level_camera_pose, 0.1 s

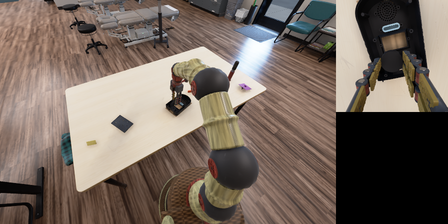R 61 730 648, -1 100 0, 55 0 -84, 44. Base. Camera 833, 0 81 59, 100 0 0
R515683412499600500555500416044 B500500500

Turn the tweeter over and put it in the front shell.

R525684420500600500563500422039
